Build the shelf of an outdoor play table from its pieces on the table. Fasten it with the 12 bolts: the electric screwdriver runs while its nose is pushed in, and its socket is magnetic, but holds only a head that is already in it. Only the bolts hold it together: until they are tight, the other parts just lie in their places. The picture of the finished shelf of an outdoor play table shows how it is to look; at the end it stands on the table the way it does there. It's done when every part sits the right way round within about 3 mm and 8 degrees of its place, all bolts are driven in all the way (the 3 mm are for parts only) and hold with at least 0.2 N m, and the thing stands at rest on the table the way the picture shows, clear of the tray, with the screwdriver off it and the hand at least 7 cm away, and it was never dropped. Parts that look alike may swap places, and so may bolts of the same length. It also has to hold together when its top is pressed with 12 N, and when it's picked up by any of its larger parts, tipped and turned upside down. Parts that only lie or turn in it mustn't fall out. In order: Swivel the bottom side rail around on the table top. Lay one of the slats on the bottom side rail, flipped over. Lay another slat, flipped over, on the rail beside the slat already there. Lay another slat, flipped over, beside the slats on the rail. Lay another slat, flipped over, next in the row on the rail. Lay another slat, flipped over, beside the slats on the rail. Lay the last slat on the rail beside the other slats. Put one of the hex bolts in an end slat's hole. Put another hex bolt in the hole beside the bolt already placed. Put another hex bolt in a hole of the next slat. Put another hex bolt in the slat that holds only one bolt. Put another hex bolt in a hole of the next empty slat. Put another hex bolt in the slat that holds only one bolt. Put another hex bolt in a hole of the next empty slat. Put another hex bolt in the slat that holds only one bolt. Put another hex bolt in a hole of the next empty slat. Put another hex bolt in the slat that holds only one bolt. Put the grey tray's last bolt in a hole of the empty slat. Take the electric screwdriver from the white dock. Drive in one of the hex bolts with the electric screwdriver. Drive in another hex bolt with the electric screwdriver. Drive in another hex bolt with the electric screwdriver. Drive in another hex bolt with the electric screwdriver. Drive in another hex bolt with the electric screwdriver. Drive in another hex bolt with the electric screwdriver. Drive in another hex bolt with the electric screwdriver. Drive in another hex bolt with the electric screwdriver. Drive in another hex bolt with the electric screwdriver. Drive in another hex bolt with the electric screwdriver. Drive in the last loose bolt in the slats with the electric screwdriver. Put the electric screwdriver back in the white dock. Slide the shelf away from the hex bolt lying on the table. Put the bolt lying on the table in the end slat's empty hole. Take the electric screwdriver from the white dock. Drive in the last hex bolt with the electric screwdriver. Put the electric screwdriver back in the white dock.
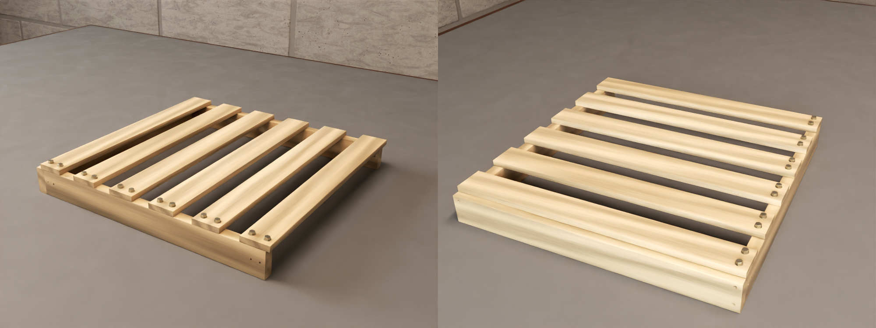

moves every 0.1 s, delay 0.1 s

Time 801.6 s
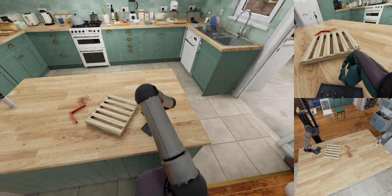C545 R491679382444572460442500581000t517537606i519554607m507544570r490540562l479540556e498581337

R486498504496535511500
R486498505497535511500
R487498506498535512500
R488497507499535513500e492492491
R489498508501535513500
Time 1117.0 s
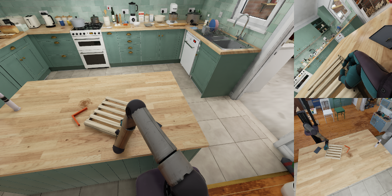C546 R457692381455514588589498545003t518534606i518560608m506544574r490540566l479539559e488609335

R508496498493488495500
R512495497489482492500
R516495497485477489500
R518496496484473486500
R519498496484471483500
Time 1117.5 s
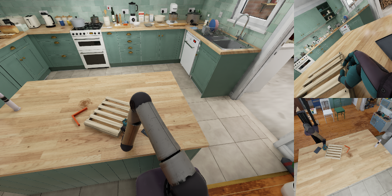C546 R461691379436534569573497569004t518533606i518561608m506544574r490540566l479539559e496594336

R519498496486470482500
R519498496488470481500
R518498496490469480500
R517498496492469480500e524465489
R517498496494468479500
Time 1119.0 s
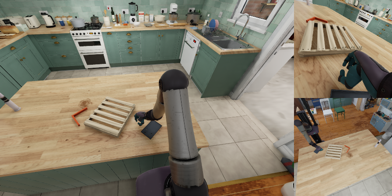C546 R483694370476596484436496576004t518533606i518561608m506544574r490540566l479539559e524565329

R516502490511465491500
R518503489511465493500
R518504489510464494500
R519504490510464496500
R519505489509463497500
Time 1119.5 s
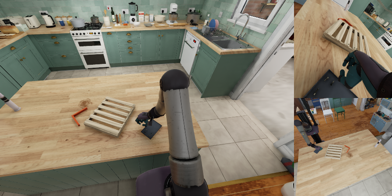C546 R491696366494600493405496531004t518533606i518561608m506544574r490540566l479539559e524565329

R519505490508465499500
R517506491505468499500
R514506493504473500500
R510505495502481500500
R506503496501489500500
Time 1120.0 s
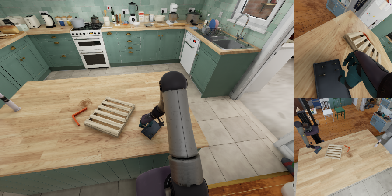C545 R498695366497600500401497487004t518533606i518561608m506544574r490540566l479539559e524564334

hold
hold
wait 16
R501500499
R501501499500499500500
R501503498500498500500
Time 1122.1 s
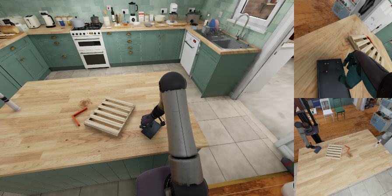C546 R499699362497600500402497480004t518533606i518561608m506544574r490540566l479539559e524570332

R501505497
R501507495500498500500
R501508496500498500500
R501508496500498500500
R500506498
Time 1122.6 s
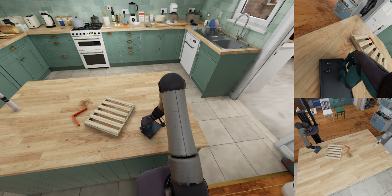C546 R499702361497600500403497478004t518533606i518561608m506544574r490540566l479539559e524572334

R500505499
R500503499
R501502499
hold
hold
hold
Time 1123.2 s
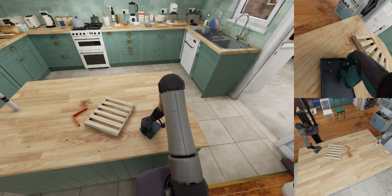C546 R499704361497600500403497477004t518533606i518561608m506544574r490540566l479539559e524573335

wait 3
Rt500505500i500495500
hold
Ri501495500
Ri501495500
Ri501495500
Rt500501500
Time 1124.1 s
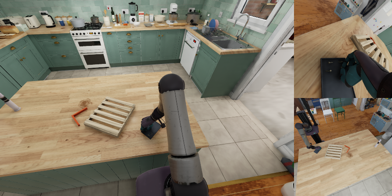C546 R499704361497600500403497477000t518538606i519554608m506544574r490540566l479539559e524573335

Rt500503500
Rt500500499
Rt500502498i500497498m500500498r500500498l500500499
Rm500500497r500500497l500500497
Rm500500497
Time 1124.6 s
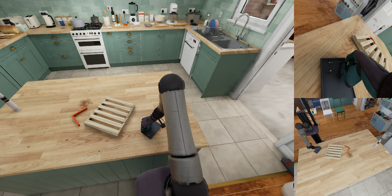C545 R499700364497600500403497477000t517538606i519552608m506544574r490540566l478539559e524569338

Rm500500497r500500497
Rm500500497r500500497l501501498
Rm500500497
R500498500m500500497r500501498
R500497500l500500499
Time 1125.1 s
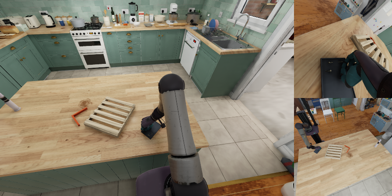C546 R499704361497600500403497477000t517538606i519552608m506544569r490540561l479540555e524573335

R500495500
R501492499
R501490499
R501491499
hold
